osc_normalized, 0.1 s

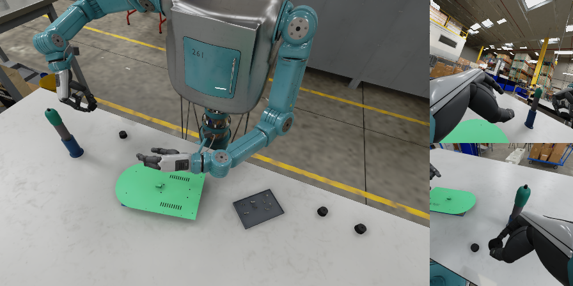R 359 -372 905, -29 50 -81, 94 0 -34, 13, tips 16 26 124, 16 63 126, 6 45 62. L 465 -60 920, -12 -96 -26, -87 23 -44, 27, tips 15 -18 124, 15 -76 125, 6 -44 74. Base. Camera 793 251 1490, -61 -19 -77, -37 93 7

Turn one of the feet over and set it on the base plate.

[0.023, 0.123, 0.042, 0.079, 0.080, -0.073, 1.00, 0.000, 0.000, 0.000, 0.000, 0.000, 0.000, 0.000, 0.000, 0.000, 0.021, 0.049, 0.025, -0.113, 0.065, 0.062, 0.41, 0.000, 0.000, 0.000, 0.000, 0.000, 0.000, 0.000, 0.000, 0.000, 0.000, 0.000, 0.000]
